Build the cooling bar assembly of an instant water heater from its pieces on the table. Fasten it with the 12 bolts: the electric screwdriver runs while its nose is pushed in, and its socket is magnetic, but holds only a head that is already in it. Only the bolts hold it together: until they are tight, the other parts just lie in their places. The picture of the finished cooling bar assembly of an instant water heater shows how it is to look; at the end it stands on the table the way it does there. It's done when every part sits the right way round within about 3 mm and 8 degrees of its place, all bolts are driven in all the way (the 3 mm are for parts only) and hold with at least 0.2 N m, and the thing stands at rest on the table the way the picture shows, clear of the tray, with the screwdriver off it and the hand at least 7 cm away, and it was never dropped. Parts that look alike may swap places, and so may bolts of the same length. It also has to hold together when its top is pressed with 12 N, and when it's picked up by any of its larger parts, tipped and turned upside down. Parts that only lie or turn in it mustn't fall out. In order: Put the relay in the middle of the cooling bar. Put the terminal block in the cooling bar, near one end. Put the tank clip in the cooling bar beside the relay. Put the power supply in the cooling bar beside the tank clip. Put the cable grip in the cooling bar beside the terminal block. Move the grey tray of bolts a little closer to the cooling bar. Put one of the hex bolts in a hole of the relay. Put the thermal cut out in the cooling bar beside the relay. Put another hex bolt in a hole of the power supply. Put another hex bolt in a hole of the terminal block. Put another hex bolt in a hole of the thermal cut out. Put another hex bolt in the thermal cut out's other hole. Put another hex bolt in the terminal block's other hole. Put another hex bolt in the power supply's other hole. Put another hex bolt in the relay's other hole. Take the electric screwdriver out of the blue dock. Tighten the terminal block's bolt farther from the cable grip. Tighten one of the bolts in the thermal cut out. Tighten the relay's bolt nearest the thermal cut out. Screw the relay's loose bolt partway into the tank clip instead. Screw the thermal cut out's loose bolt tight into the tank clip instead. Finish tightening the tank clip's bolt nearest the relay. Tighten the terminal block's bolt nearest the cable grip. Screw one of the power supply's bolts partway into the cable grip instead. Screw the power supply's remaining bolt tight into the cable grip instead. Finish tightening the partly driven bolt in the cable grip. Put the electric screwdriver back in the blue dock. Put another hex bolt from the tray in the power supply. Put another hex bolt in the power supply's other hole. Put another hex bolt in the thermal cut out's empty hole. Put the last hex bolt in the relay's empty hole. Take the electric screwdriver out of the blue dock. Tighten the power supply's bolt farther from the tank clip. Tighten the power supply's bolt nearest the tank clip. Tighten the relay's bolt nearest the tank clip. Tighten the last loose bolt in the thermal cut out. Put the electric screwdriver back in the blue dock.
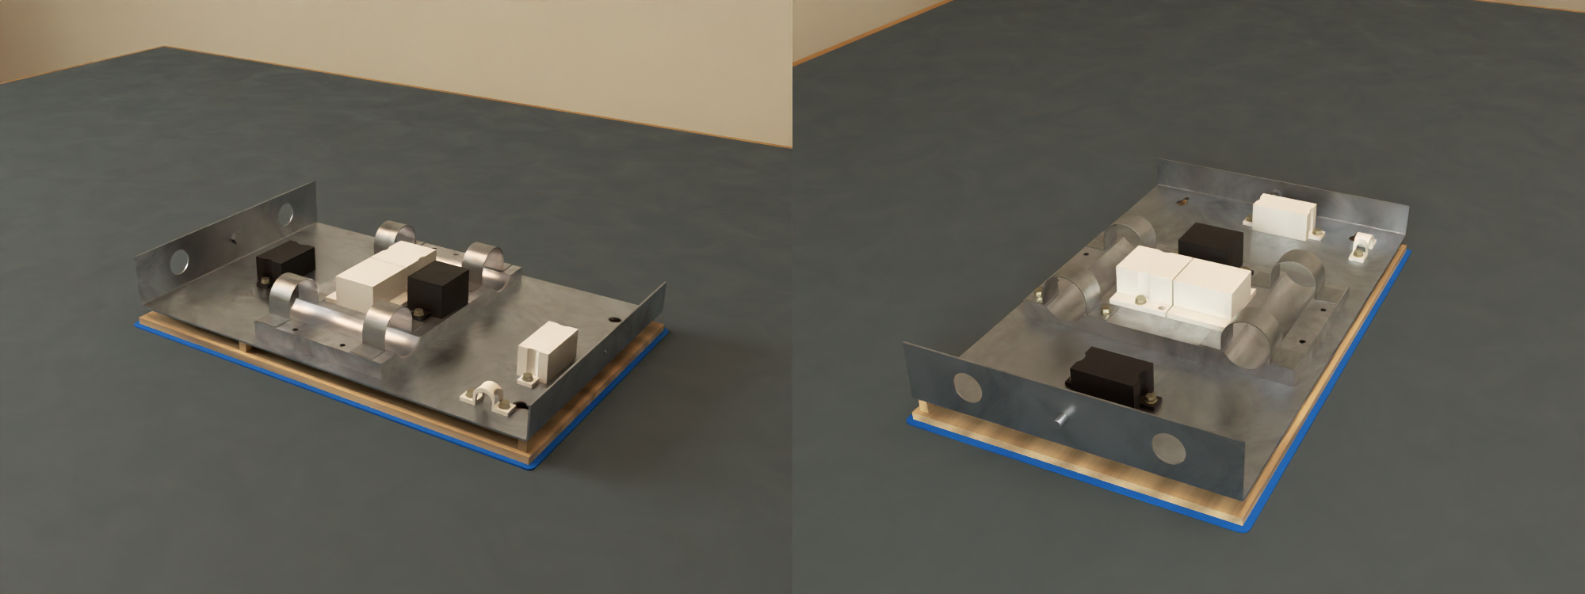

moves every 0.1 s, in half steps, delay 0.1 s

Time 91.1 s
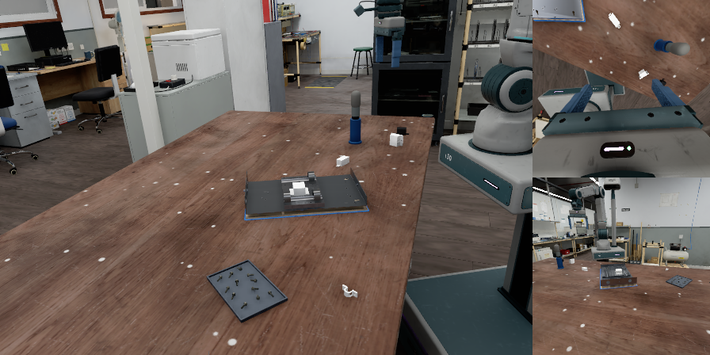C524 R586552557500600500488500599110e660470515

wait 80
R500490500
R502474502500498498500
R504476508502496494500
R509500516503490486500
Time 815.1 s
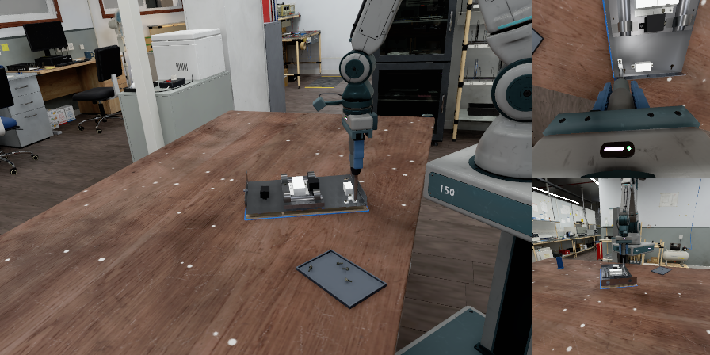C524 R546597476500600501499499600034e584461458

hold
hold
hold
hold
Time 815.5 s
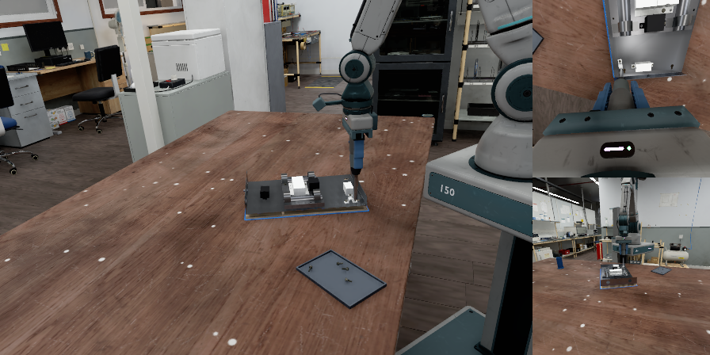C524 R546597476501600501499499600034e584461458

hold
hold
hold
hold
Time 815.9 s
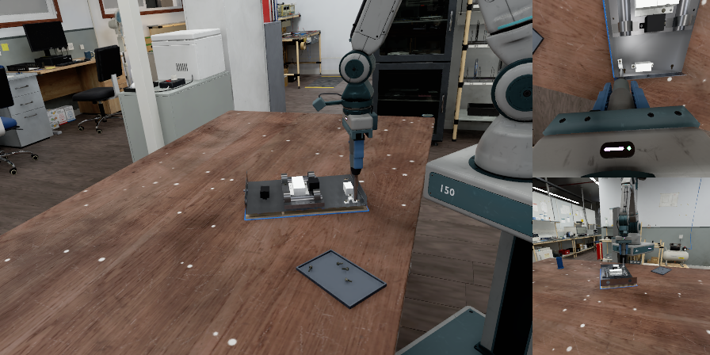C524 R546597476501600501499500600034e584461458

hold
hold
hold
hold
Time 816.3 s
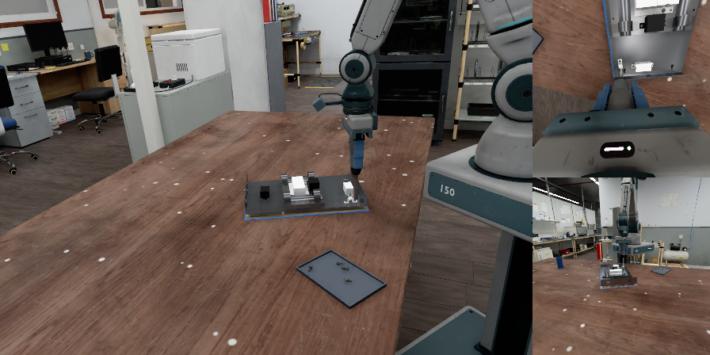C524 R546597476500600500499500600034e584461458

hold
hold
hold
hold
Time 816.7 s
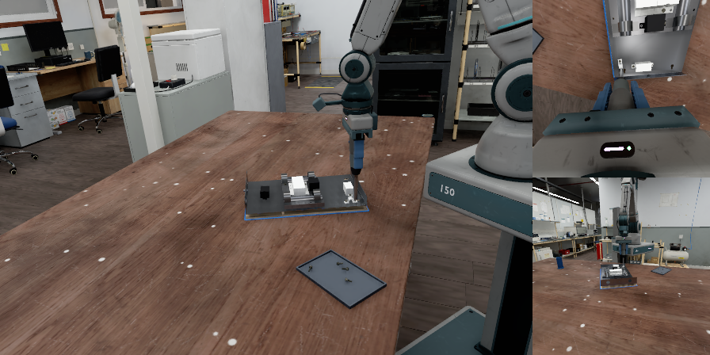C524 R546597476501600500499500600034e584461458

R500506500
hold
R500506502
R498506502
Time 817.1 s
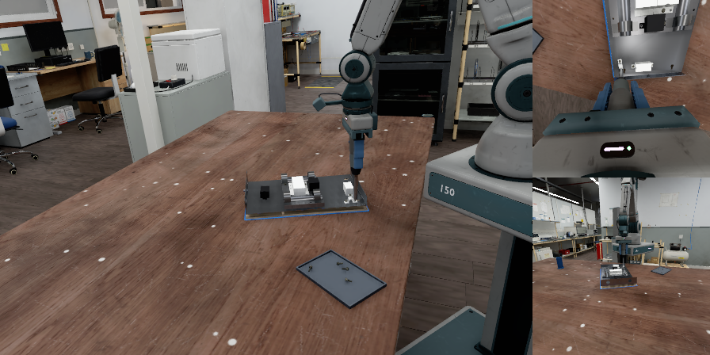C524 R546597476501600500499500600034e584461458

hold
R498506498
hold
hold
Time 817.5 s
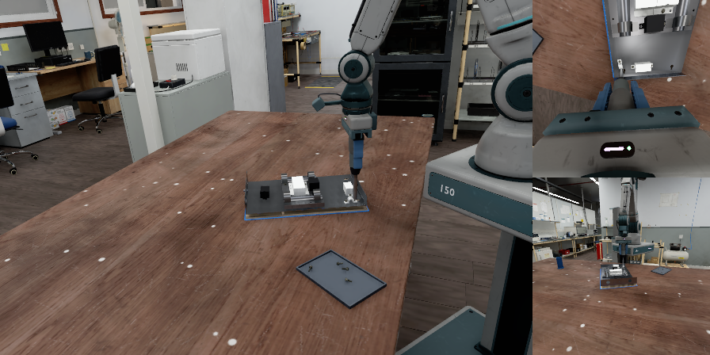C524 R546598476501600500499500600034e584462458

R498506498
hold
R498506496
R500506496
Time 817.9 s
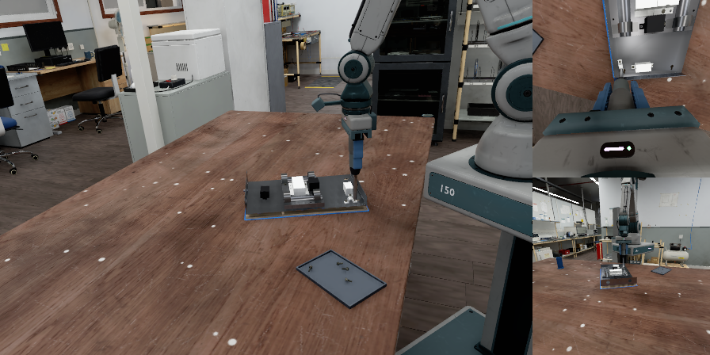C524 R546598476501600501499499600034e584462458

R502506498
R504506500
hold
hold
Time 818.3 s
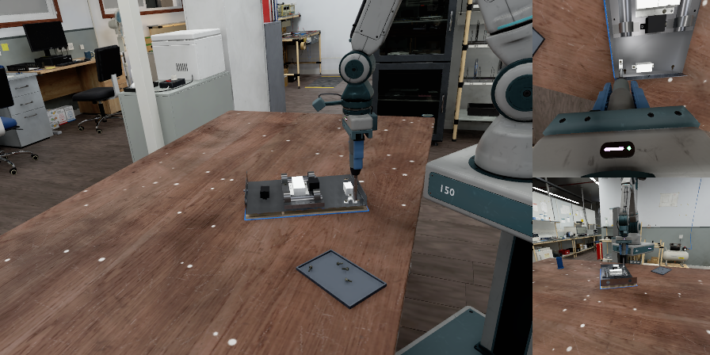C524 R546598475500600500499500600034e584462458

hold
R500506502
hold
hold
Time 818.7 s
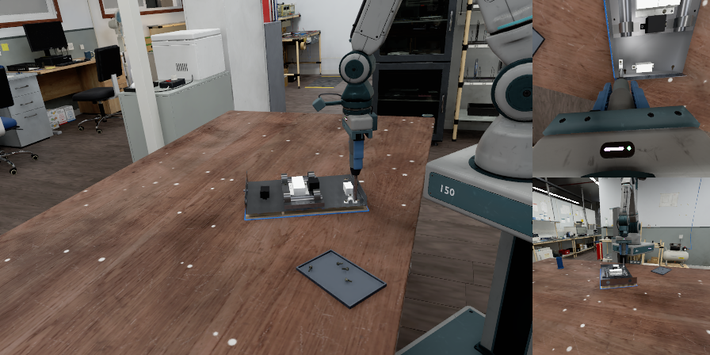C524 R546598475500600500499500600034e584462458

hold
hold
hold
hold
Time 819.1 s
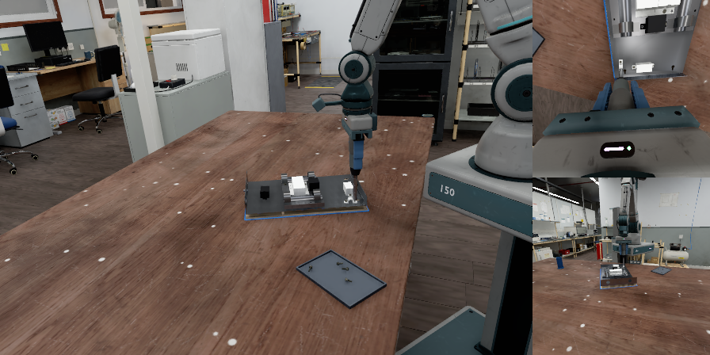C524 R546598475500600500499500600034e584462459

hold
hold
hold
R500504500
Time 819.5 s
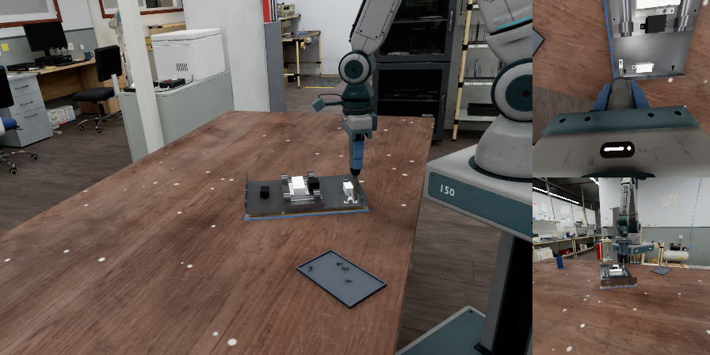C524 R546598475500600500499500600034e584462459

hold
hold
hold
R500506500
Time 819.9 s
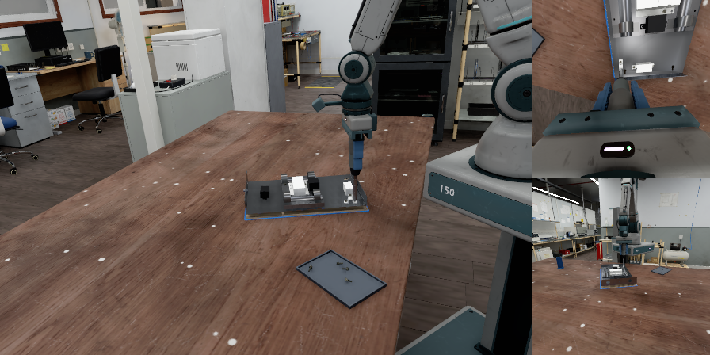C524 R546598475500600500499500600034e584462458

hold
hold
hold
hold
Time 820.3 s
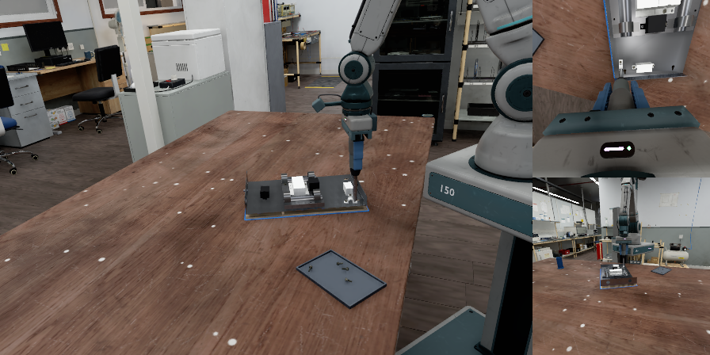C524 R546598475500600500499500600034e583462458

R500506500
hold
hold
hold
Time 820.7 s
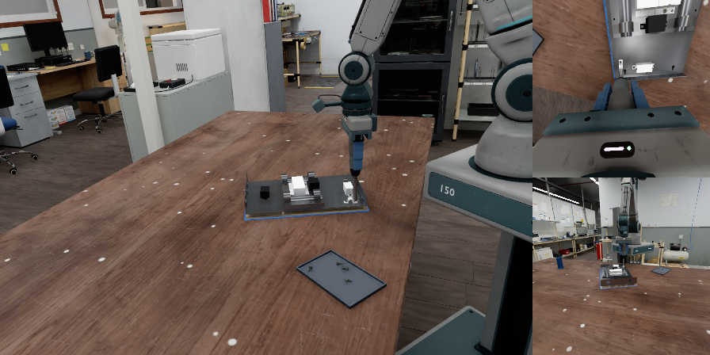C524 R546598475500600500499500600034e583462458

hold
R500506502
hold
hold
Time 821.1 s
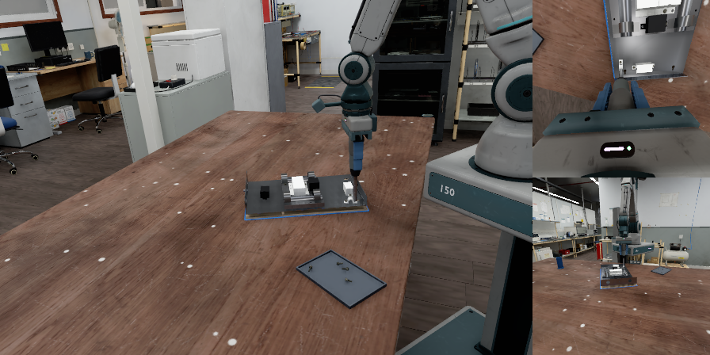C524 R546598475500600500499500600034e583462459

hold
hold
hold
hold
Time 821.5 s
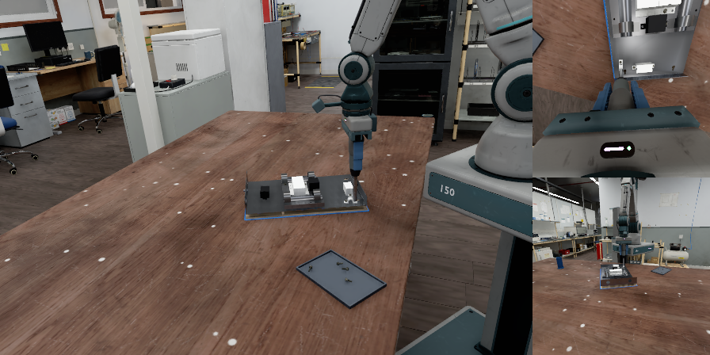C524 R546598475500600500499500600034e583462459

hold
hold
hold
R500506500
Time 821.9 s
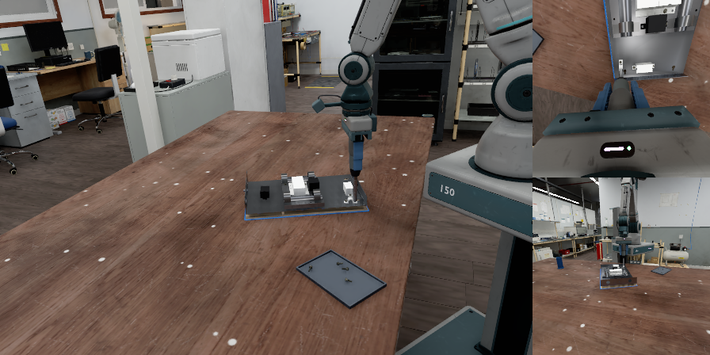C524 R546598475500600500499500600034e583462459

hold
hold
hold
hold
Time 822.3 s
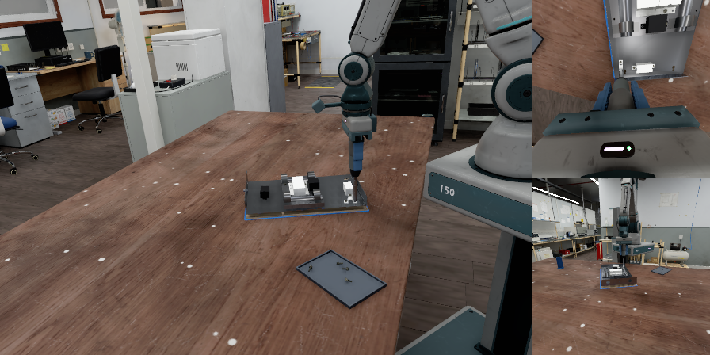C524 R546599475501600500499500600034e583462459

hold
hold
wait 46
R500498500
R500486500
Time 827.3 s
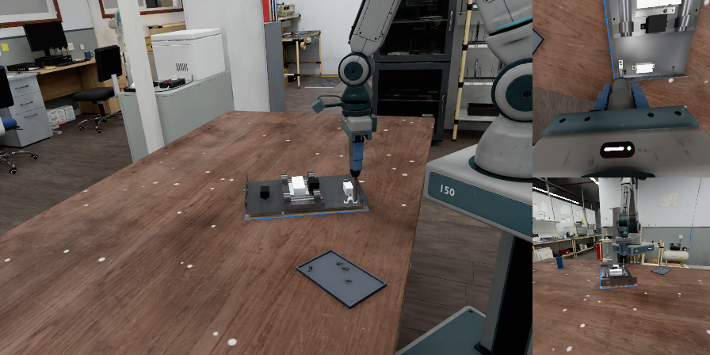C524 R546599475501600500499500600034e583462459

R502474500
R502462500
R492460498
R476468497
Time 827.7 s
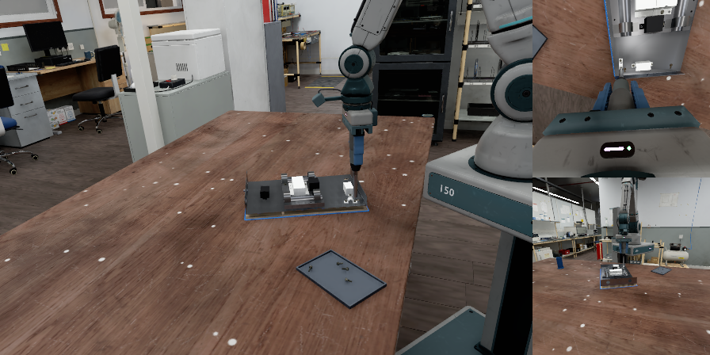C524 R546594475500600500499500600034e587460456

R468486500
R474508501
R486520501
R496520500
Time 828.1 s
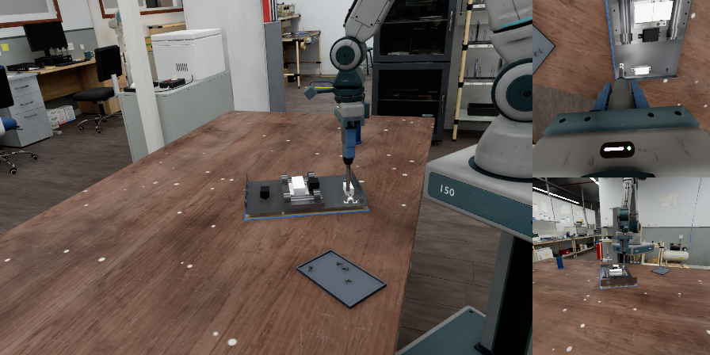C524 R541591475501600500499500600034e587460455

R500514500
hold
hold
hold
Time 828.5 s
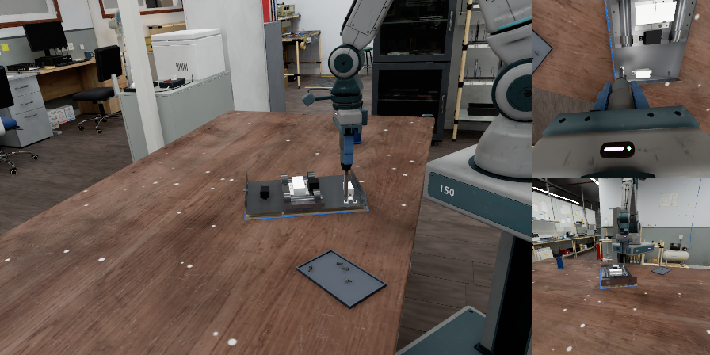C524 R540594475500600500499500600034e584461457

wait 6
R500502500
R500506502
R500510502e493506512
R500510502
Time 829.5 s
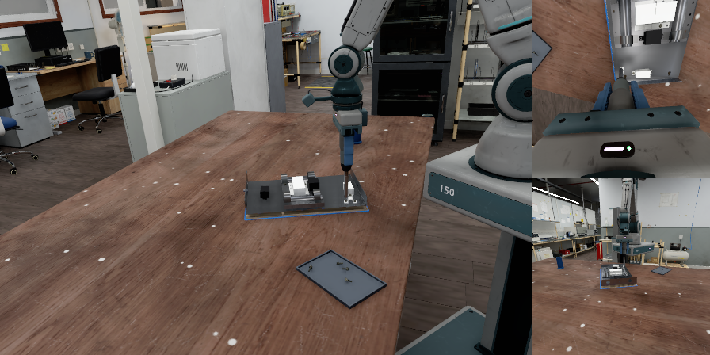C524 R540595475501600500499500600034e583462457

R500508500
R500508500
R500506500
hold
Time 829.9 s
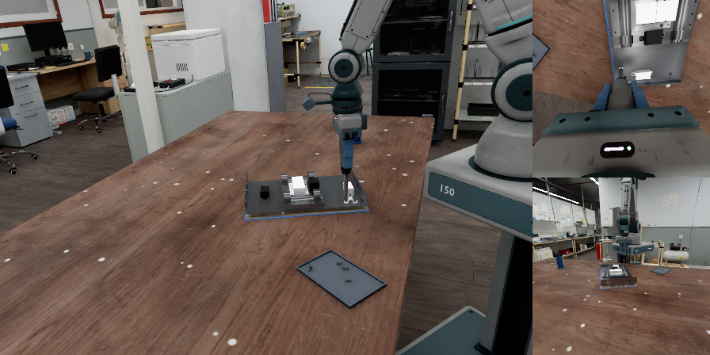C524 R540597476500600500499500600034e582462459

hold
hold
hold
hold
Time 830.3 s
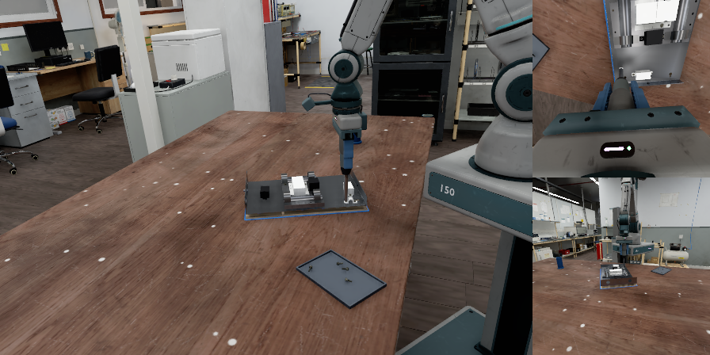C524 R540597476501600500499500600034e582463459

hold
R500506500
R500508500
R500510500
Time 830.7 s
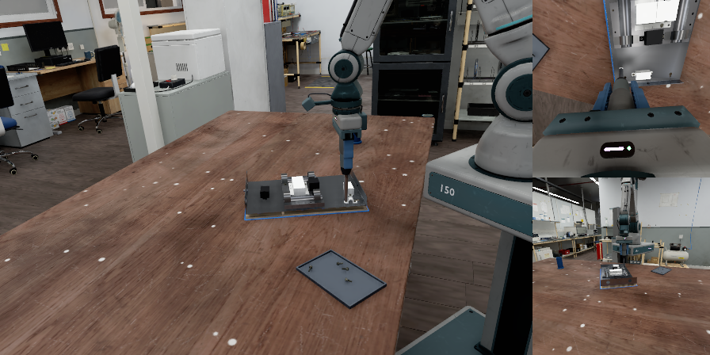C524 R540597476501600500499500600034e581463459

R500510500500500500500
R500510500
hold
hold
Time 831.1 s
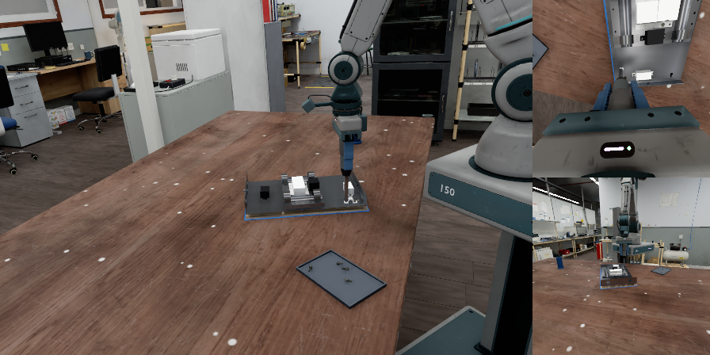C524 R541598475501600500499500600034e581463460

hold
R500506500
hold
hold
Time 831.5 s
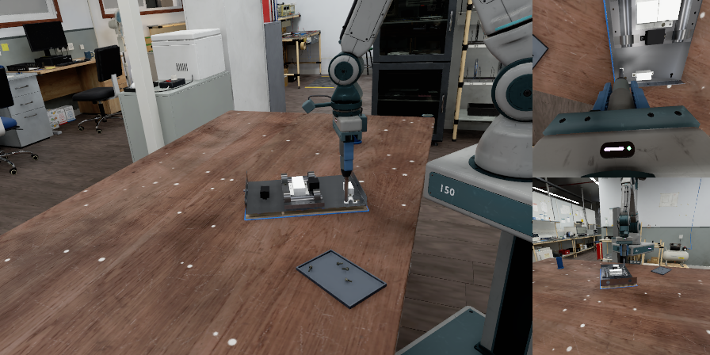C524 R541598475501600500499500600034e581463460

hold
R500506502
hold
hold
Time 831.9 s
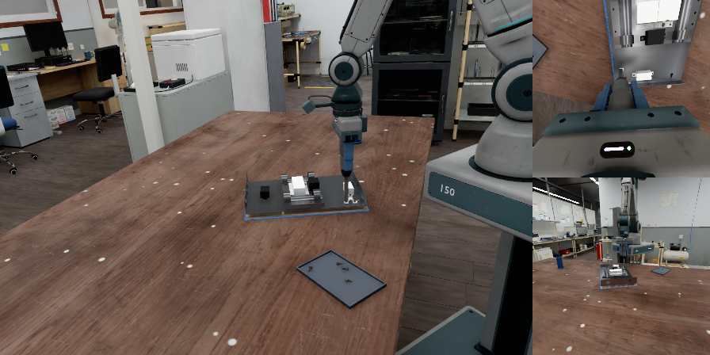C524 R541598475500600500499500600034e581463460

R502506500
R500506500
hold
hold
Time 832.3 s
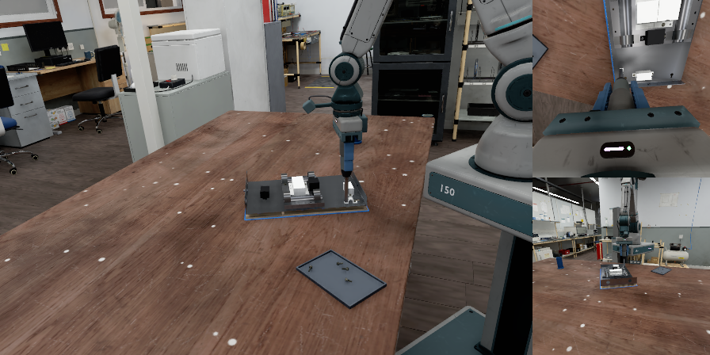C524 R541598475500600500499500600034e580463460

hold
hold
hold
hold
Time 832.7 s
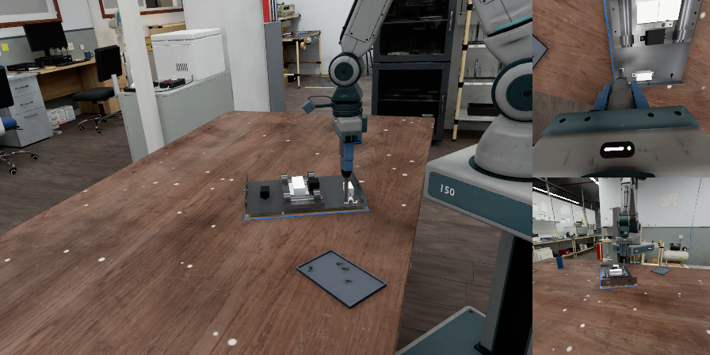C524 R540598475500600500499500600034e580463460

hold
hold
hold
hold
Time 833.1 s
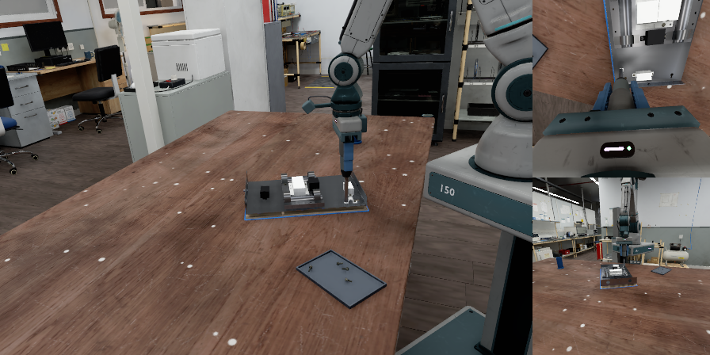C524 R540598475501600500499500600034e580463460

hold
hold
hold
hold
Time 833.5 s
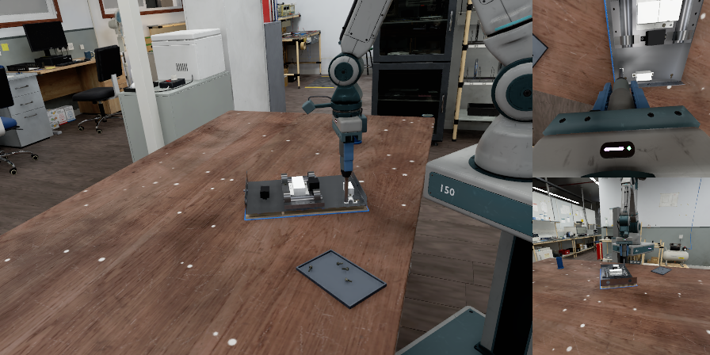C524 R540599475501600500498500600034e580463460

hold
hold
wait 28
R500502502
R502492502
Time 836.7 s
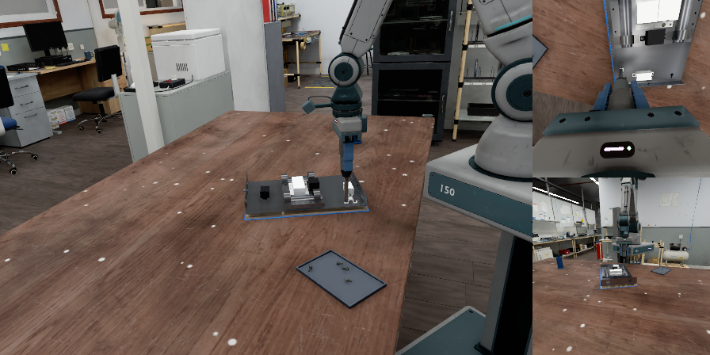C524 R540599475501600500499500600034e580463460

R502482500
R500474500
R500468500
R498476500
